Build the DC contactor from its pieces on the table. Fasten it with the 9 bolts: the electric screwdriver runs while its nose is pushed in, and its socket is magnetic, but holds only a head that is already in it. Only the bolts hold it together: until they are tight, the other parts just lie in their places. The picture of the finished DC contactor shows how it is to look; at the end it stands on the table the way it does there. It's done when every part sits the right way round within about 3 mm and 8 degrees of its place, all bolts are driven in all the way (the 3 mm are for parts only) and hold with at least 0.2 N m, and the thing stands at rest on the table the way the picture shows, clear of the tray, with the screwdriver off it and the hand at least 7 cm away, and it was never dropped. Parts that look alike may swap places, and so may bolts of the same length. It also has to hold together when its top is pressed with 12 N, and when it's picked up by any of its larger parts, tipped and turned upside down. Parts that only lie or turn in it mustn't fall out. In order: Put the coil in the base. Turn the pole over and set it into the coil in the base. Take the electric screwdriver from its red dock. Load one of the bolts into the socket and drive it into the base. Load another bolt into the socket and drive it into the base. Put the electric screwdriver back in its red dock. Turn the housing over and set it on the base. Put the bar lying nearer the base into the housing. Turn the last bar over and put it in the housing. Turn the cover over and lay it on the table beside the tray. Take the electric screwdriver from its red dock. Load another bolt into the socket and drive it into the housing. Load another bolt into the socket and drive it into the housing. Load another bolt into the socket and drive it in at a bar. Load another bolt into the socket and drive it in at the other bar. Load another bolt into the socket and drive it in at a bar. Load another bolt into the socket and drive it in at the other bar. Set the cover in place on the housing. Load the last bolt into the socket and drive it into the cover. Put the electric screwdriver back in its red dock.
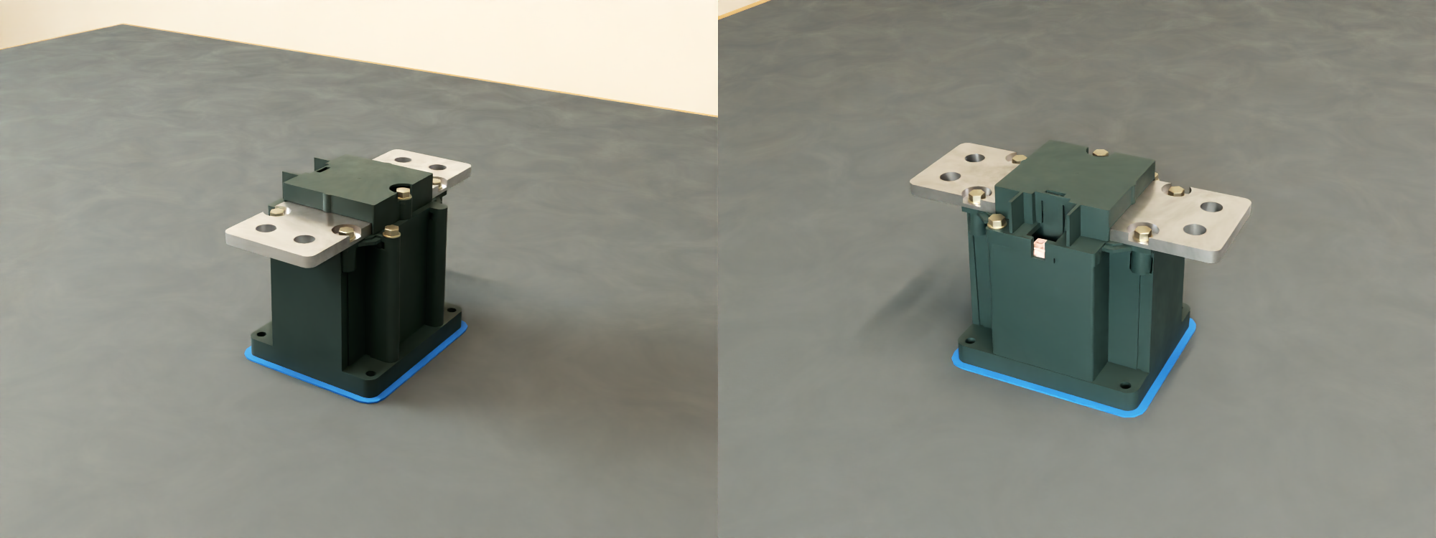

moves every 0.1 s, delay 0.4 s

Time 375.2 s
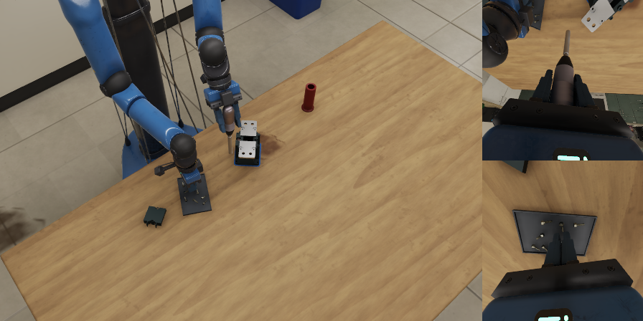C554 R457838463502600501454500589007e400771519 L491773474519588457591500541039e473765565

hold
hold
hold
hold
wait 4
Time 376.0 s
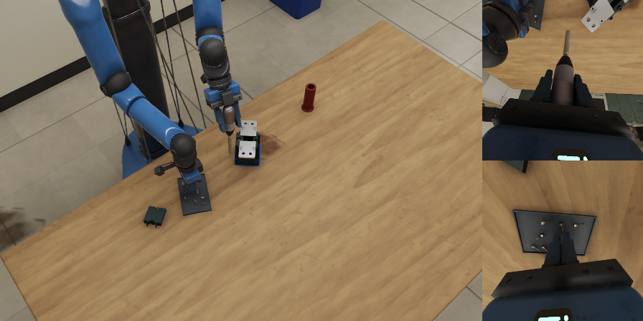C554 R457838463502600501454500589007e400771519 L491774474519588457591500541039e473765565

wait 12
R499500500
R498500500
R497501500500499500500
R496503500
R496504499500499500500
R497503499
R499503499
R499504500
